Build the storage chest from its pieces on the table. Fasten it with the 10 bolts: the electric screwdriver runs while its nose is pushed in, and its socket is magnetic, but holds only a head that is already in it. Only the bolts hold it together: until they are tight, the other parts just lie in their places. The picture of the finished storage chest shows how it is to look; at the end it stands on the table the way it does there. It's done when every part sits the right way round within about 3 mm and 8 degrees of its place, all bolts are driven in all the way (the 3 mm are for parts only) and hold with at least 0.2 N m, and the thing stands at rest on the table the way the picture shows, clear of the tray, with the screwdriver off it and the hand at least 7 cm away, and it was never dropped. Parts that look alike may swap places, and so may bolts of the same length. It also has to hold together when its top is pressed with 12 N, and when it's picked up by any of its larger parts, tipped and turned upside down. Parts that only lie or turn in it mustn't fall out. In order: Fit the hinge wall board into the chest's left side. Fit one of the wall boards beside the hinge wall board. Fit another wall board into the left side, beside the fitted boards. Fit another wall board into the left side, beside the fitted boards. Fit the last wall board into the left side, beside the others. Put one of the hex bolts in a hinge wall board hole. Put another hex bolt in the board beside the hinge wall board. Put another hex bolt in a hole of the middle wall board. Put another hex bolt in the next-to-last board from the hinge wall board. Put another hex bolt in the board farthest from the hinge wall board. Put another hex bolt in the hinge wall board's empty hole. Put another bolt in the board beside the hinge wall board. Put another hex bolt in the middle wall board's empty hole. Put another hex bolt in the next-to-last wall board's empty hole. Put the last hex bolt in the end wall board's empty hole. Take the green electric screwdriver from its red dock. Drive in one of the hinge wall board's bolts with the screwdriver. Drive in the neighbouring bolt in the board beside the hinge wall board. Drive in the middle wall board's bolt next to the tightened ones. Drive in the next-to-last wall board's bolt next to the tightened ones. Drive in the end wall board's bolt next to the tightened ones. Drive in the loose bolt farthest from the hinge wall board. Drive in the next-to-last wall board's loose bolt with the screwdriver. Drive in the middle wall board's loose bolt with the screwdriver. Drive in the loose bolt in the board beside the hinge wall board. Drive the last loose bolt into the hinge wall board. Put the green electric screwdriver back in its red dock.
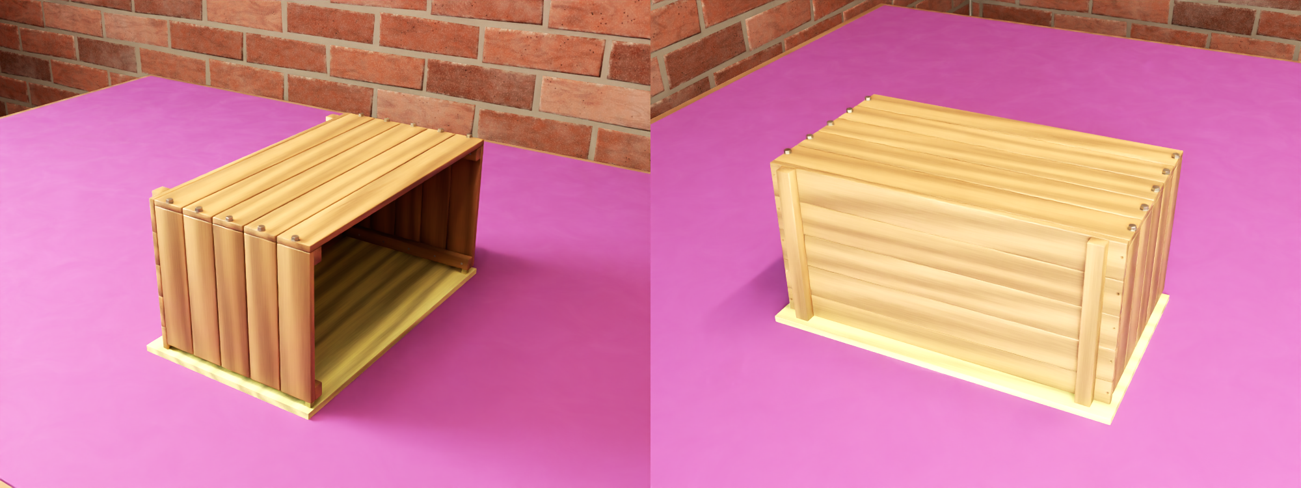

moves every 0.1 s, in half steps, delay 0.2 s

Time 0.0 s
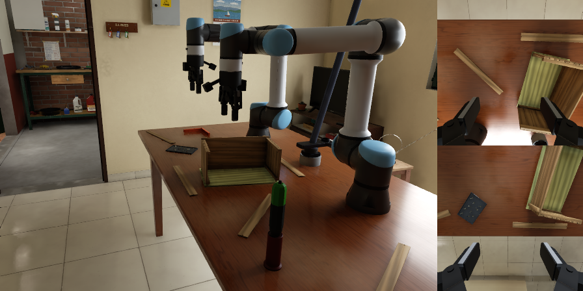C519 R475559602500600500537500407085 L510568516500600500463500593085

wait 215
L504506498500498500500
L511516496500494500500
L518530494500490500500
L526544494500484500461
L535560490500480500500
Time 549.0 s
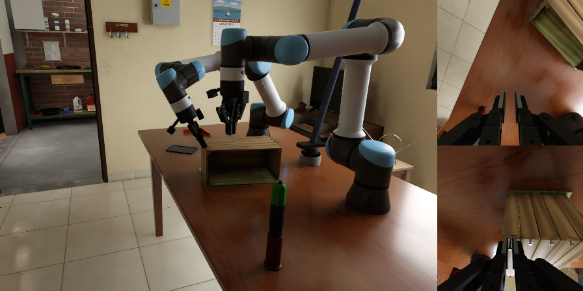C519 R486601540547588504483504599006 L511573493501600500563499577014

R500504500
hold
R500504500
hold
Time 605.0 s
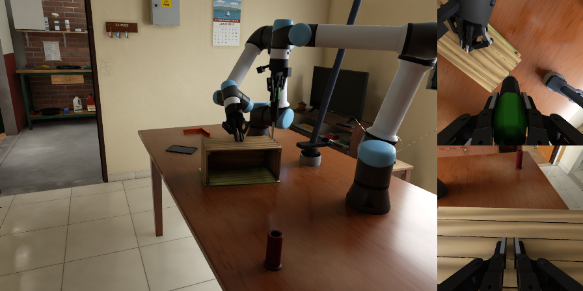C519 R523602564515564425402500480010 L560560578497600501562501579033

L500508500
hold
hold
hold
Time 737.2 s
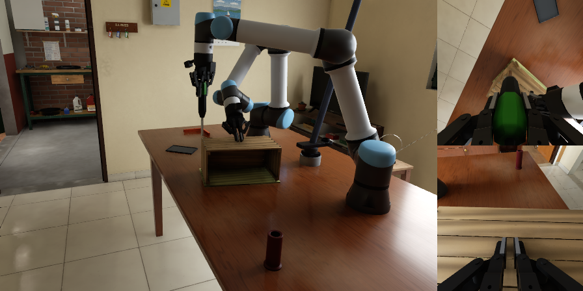C519 R523601565515564425402500480017 L483556574497600502562500578033

R498474509503498503500 L511472462500498500500
R489466522508496507500 L521464444
R477464536512492510500 L530460431500498500500
R467464554517488514500 L529458420
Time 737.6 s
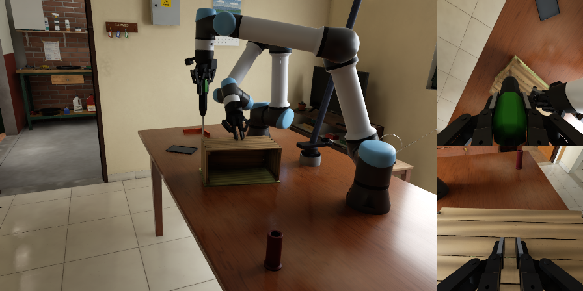C519 R523598566515566426402499479016 L485551567497600502562500579033

R461466570523484520500 L530458413498498499500
R456468579527482521500 L533462410498496499500
R454470582529480522500 L533470410
R453470586531478522500 L534476408500496500500
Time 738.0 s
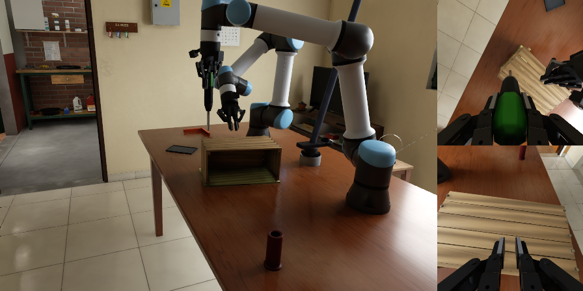C519 R515590579514576437405491469016 L492543549497600502561500580033

R453472586533478520500 L534482411
R450472586531478519500 L534490408497498500500
R450472583533476517500 L531496408497498500500
R448472585534474516500 L529496404498496499500
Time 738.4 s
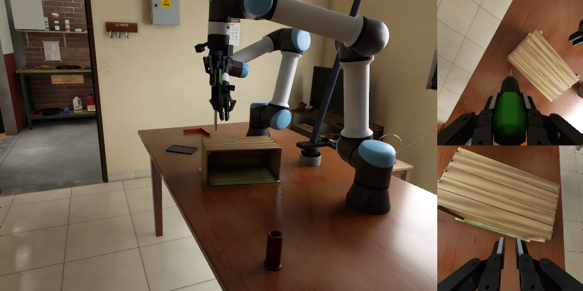C519 R505584597509589456414485452016 L500539530496600503559500581033

R449472588534474513500 L529496404
R450472589532476512500 L532496404498498499500
R451472585532476512500 L535496404498496499500
R457476571529478509500 L535496406
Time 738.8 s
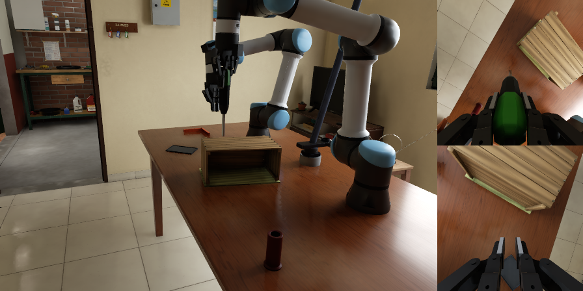C519 R493577619505598481428490432016 L507538506497600502557500582033

R465482557525482508500 L534498405
R475488539517488504500 L534496405498498499500
R484494525513494503500 L534494405498496499500
R491498513 L533496407499496502500
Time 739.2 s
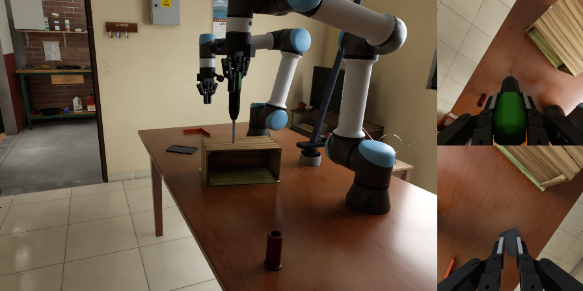C519 R486573631501600496437497422016 L514538488497600503556500583033

R497500503503498500500 L533500407
L531506408498498499500
L531512411498496499500
L529524414
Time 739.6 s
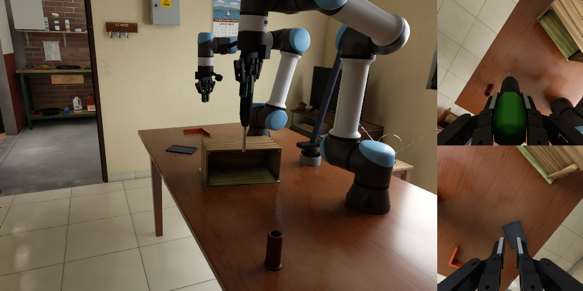C519 R485572633501600500439500421016 L521538467496600502554500584033

L528536416498498499500
L525550421498496499500
L523558427
L521564429
